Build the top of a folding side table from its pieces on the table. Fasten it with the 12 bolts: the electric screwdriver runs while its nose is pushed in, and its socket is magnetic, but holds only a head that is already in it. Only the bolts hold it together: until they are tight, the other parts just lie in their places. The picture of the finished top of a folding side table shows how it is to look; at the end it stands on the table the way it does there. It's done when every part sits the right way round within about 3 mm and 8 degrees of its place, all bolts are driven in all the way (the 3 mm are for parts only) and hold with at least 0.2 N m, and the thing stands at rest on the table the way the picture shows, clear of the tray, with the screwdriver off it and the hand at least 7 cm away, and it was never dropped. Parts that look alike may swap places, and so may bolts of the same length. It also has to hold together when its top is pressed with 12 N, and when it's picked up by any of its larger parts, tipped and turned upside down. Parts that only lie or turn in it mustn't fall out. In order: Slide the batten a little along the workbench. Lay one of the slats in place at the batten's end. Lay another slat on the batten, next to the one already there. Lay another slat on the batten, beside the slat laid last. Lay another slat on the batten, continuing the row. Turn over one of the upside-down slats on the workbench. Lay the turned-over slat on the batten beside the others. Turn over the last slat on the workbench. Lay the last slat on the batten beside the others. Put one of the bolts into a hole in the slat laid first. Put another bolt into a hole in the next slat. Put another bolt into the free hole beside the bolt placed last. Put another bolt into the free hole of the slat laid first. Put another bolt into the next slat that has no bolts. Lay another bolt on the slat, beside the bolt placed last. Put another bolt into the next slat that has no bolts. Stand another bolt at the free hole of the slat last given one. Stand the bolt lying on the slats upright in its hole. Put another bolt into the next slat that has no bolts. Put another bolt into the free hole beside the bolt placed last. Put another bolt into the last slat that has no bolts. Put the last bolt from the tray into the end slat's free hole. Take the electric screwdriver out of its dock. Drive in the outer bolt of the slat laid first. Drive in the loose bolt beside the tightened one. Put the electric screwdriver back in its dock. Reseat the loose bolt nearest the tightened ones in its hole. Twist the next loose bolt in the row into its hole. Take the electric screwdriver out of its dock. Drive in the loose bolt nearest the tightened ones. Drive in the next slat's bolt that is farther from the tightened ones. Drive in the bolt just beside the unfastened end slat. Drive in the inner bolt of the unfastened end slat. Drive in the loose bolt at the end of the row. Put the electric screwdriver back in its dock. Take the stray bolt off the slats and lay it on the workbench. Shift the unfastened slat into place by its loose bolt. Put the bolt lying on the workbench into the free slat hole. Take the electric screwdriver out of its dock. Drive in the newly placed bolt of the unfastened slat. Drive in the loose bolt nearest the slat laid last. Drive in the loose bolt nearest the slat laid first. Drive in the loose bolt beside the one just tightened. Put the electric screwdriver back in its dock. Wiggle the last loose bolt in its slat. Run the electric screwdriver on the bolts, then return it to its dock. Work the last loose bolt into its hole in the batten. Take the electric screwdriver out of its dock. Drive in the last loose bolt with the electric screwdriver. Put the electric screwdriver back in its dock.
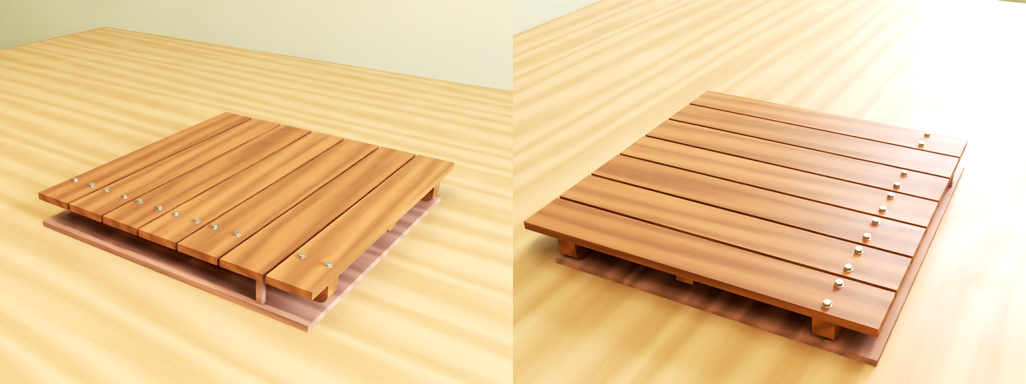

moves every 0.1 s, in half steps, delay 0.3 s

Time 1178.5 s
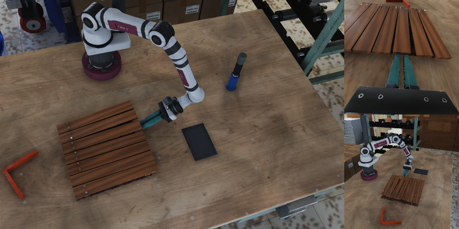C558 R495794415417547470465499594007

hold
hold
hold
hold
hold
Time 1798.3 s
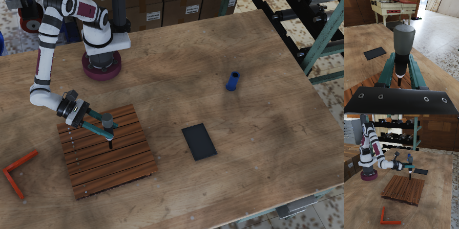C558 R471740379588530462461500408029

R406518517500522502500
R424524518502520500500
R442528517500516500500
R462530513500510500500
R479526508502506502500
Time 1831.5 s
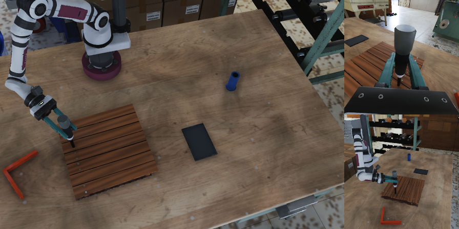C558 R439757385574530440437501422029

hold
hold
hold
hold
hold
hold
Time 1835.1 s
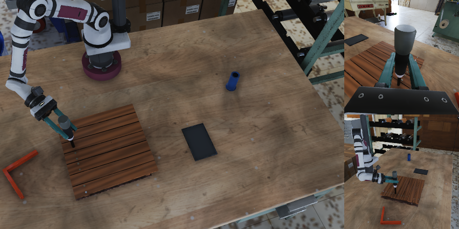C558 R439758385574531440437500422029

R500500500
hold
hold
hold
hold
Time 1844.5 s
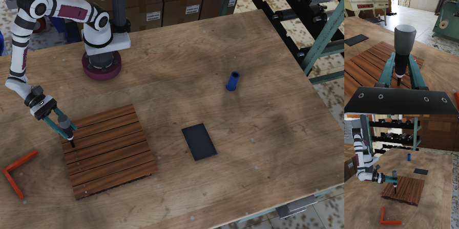C558 R439757385574531440437500422029

hold
R500498500
R500496500
R500494500
hold
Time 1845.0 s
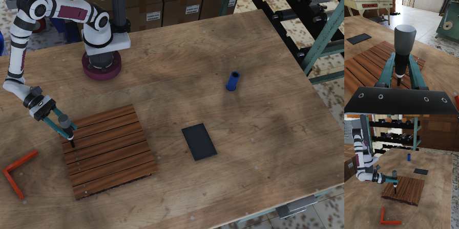C558 R440757385577531444441500419029

R500494500
hold
hold
hold
hold
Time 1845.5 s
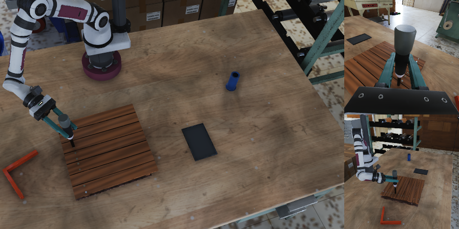C558 R440756385576531444441500419029

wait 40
R500496500
R500494500
R498490498500504500500
R498486498500506498500
R500484500500506498500
R500486500500504500500
R500492500
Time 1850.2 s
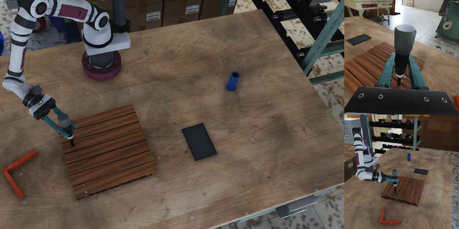C558 R440754385575531442439500421029

hold
hold
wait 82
R500502500
R500506500500498500500
R500510500500496500500
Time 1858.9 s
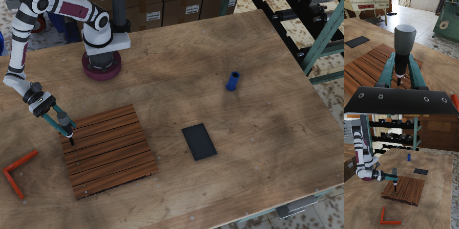C558 R440752385574531441437500422029

R500512502500494500500
R500510502
R500506500500498500500
R500504500500498500500
hold
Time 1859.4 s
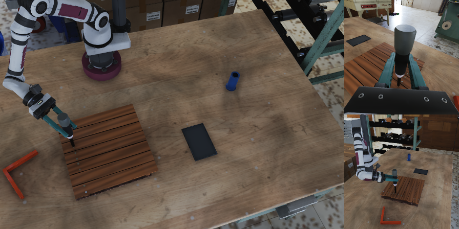C558 R440755385576531443440500420029

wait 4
R500500500
R500502500
R500504500
hold
R500502500
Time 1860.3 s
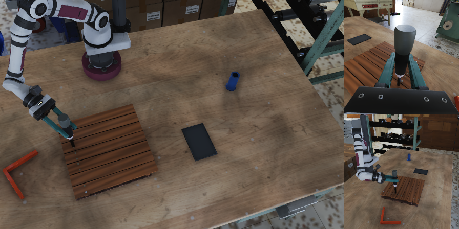C558 R440756385577531444441500419029

R500502500
R500502500
R500502500
R500502500
R500504500
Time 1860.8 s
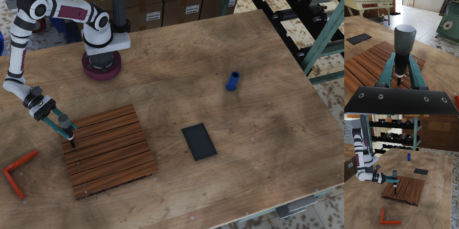C558 R440757385577531444441500419029

hold
R500504500
hold
hold
hold
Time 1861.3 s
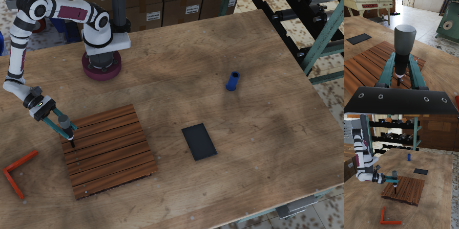C558 R440757385577531444441500419029

hold
hold
hold
hold
hold
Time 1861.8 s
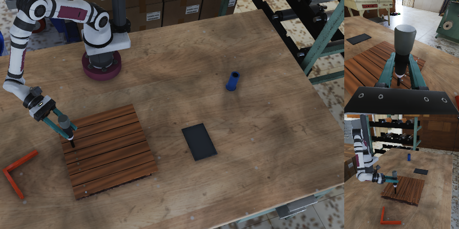C558 R440757385577531444441500419029

hold
hold
hold
hold
hold
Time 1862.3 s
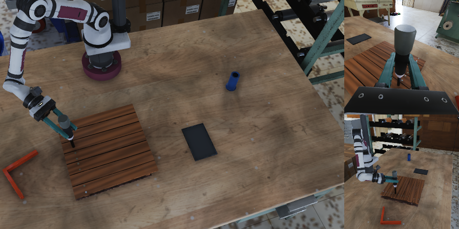C558 R440757385577531444441500419029

hold
hold
hold
hold
hold
hold
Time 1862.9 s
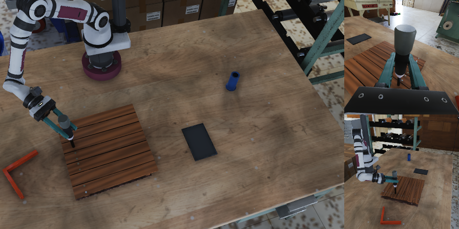C558 R440757385577531444441500419029

hold
hold
hold
hold
hold
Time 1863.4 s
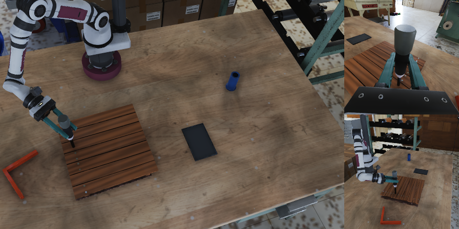C558 R440757385577531444441500419029

hold
hold
hold
hold
hold
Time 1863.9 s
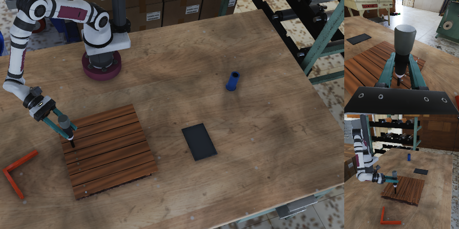C558 R440757385577531444441500419029

hold
hold
hold
hold
hold
hold
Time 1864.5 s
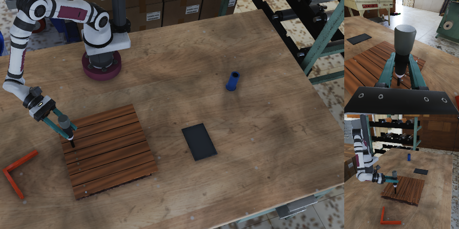C558 R440757385577531444441500419029

hold
hold
hold
hold
hold
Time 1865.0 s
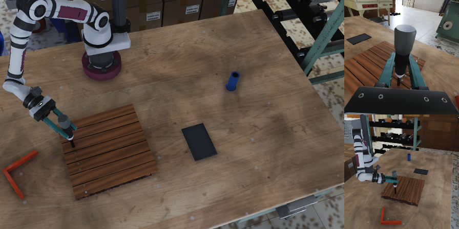C558 R440757385577531444441500419029

hold
hold
hold
hold
hold
hold
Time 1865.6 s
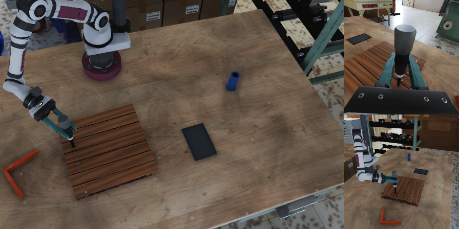C558 R440757385577531444441500419029

hold
hold
hold
hold
hold
hold
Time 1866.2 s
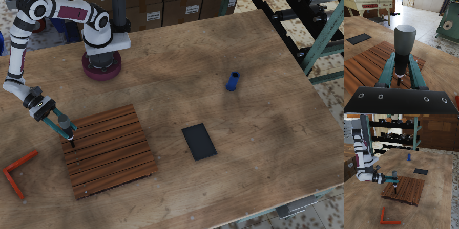C558 R440757385577531444441500419029

hold
hold
R502504500500498502500
R502504502500492502500
R502502502500486500500
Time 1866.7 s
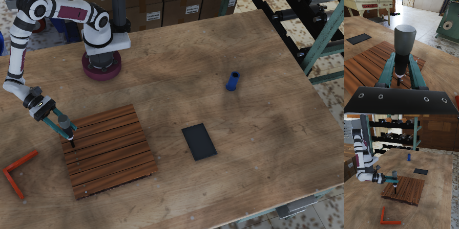C558 R440757385577531444441500419029

R500504502500486500500
R501504504500486500500
R503504504500486500500
R503504504500486502500
R503504504500488502500
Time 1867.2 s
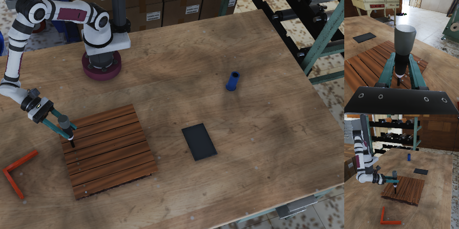C558 R440757386582531452450500413029

R501504504500486500500
R501504504500486500500
R503504504500486502500
R503504504500486502500
R500504502500486500500
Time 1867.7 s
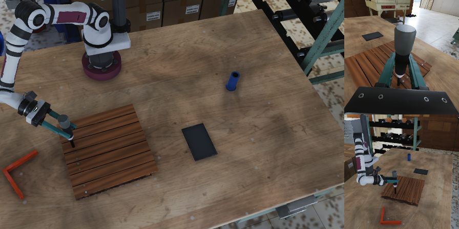C558 R440757387588531463461500408029

R500504502500486500500
R503504504500486502500
R503504504500486502500
R503504504500488500500
hold
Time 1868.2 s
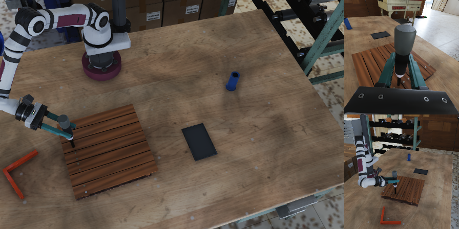C558 R440757387592531475474500403029

hold
hold
hold
hold
hold
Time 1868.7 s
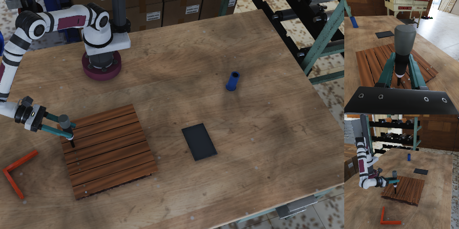C558 R441757388593531480479500402029

hold
hold
hold
hold
hold
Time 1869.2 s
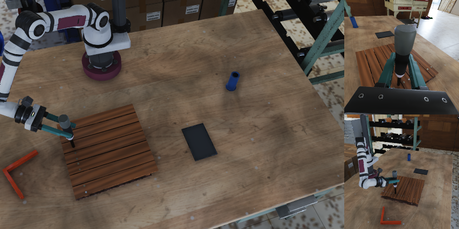C558 R441757388593531480479500402029

hold
hold
hold
hold
hold
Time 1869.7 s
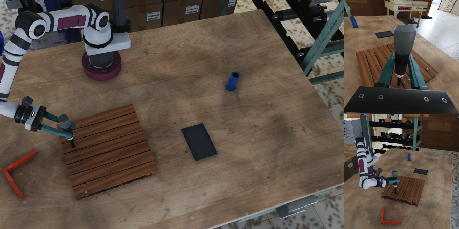C558 R441757388593531480479500402029

hold
hold
hold
hold
hold
hold
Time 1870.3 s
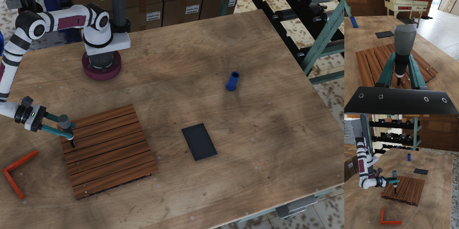C558 R441757388593531480479500402029

hold
hold
hold
hold
hold
hold
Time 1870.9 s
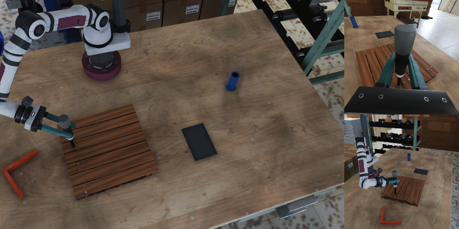C558 R441757388593531480479500402029

hold
hold
hold
hold
hold
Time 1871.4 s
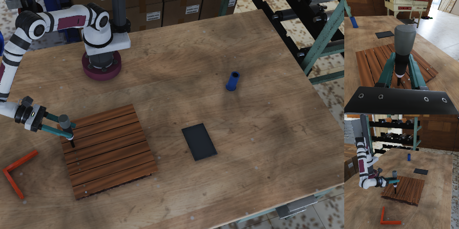C558 R441757388593531480479500402029

hold
hold
hold
hold
hold
hold
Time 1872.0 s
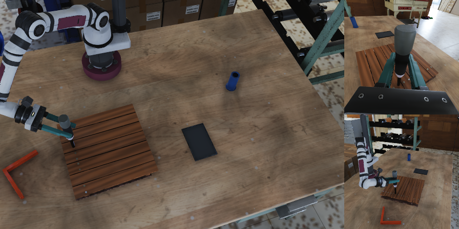C558 R441757388593531480479500402029

hold
hold
hold
hold
hold
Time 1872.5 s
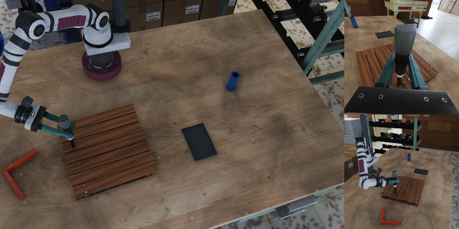C558 R441757388593531480479500402029

hold
hold
hold
hold
hold
hold
